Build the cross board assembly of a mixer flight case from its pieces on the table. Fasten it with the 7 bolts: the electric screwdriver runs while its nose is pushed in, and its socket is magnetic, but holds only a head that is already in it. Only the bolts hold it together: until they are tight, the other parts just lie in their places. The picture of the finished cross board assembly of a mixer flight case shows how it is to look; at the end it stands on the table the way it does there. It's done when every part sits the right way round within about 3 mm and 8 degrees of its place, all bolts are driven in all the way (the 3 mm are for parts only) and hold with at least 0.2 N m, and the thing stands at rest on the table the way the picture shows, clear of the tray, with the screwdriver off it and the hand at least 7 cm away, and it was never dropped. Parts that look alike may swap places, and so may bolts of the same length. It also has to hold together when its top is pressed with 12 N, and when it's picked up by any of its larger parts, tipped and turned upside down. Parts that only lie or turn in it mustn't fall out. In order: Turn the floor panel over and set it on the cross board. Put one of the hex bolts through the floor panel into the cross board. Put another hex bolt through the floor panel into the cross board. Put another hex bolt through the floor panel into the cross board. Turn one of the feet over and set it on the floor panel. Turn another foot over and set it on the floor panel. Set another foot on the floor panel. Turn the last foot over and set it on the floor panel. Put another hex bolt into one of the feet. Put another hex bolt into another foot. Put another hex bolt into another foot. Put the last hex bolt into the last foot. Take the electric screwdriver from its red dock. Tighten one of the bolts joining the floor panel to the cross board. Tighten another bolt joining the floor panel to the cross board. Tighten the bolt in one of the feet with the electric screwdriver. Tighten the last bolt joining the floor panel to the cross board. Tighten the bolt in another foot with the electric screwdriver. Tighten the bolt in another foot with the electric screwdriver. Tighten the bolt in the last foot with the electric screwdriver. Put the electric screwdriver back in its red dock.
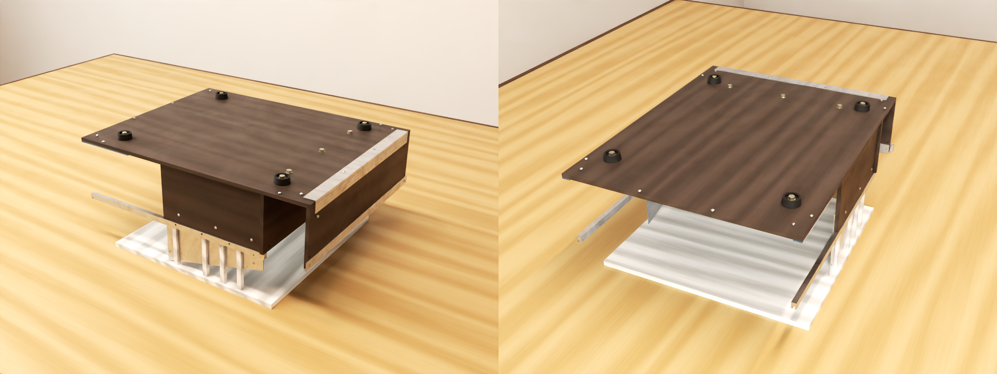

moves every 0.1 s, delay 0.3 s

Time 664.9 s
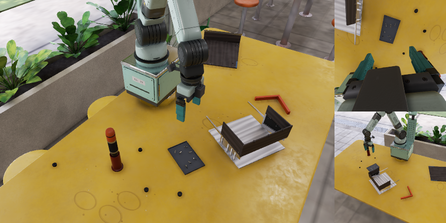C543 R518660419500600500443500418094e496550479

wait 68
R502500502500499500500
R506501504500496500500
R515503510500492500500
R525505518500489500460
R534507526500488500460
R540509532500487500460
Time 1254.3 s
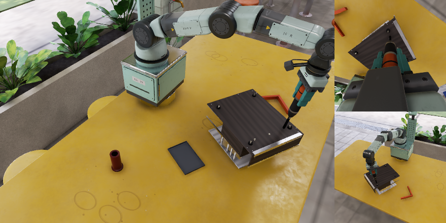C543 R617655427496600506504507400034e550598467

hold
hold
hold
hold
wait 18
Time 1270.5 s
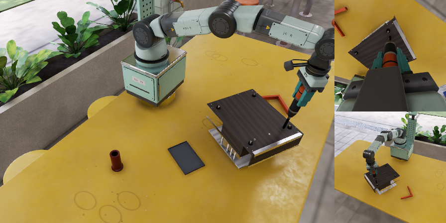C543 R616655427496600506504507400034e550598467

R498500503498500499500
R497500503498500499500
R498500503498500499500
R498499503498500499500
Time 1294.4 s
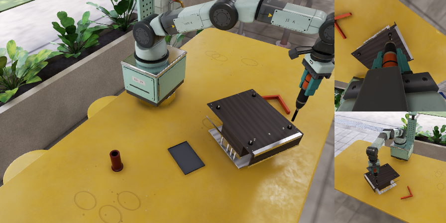C543 R621647431500600499508499400034e551593472

R500505500
R500504500
R500502500
R500502500
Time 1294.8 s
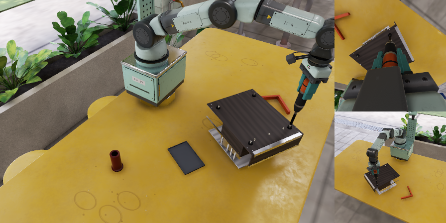C543 R621651430501600500508500400034e550591472

hold
R500501500
hold
R500501500
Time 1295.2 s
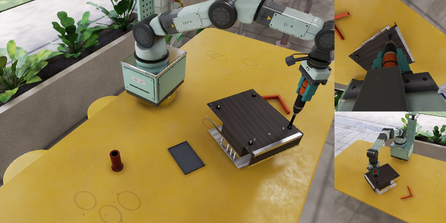C543 R621653431500600500508500400034e550591472

R500501500500504500500
R500501500500512500500
R500501500500518500500
R499499500500520500500
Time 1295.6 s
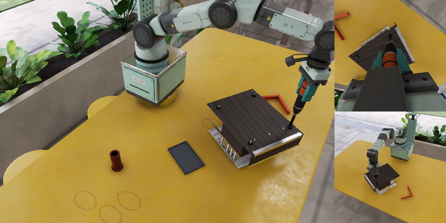C543 R621653431501600500508499400034e550591472

R499498500500520500500
R500498500500520501500
R500498500500519501500
R500498501500519500500
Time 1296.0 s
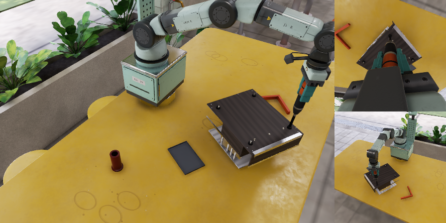C543 R621654430501600500482500402034e550591472

R500498500500520500500
R500498500500520500500
R500499500500519500500
R500499500500519500500
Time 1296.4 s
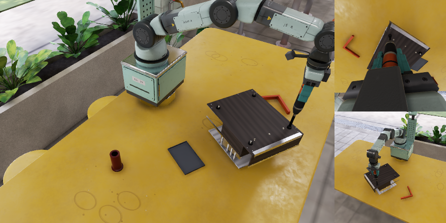C543 R621654430500600500455500411034e551592473

R501499500500520500500
R501499500500520500500
R500499500500515500500
R500499500500508500500
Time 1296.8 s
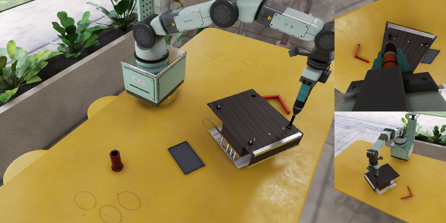C543 R621653431500600500432500427034e552592474

R500499500
R500500501
hold
R500500500
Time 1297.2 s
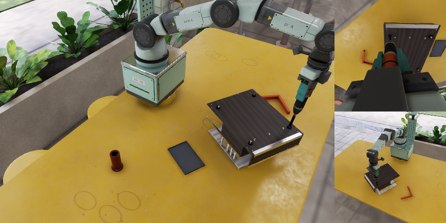C543 R621653430500600500420500440034e552592474

hold
hold
hold
hold
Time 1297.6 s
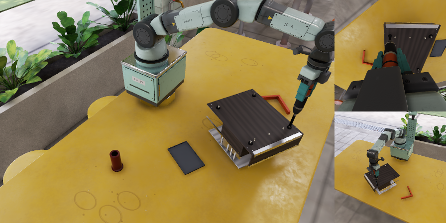C543 R621654431500600500420500440034e552592474

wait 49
R500499500
R500498500
hold
hold
R500498500
hold
hold
hold
hold
hold
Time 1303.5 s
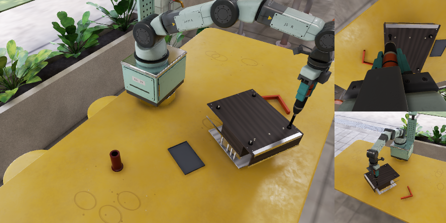C543 R621653431500600500420500440034e552592474

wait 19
R500499499
hold
hold
hold
R500500500
hold
R500500500
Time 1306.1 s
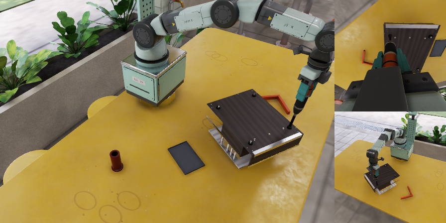C543 R621653430500600500420500440034e552593474

R500500500
hold
R500500499
hold
R501500500
hold
R501500501
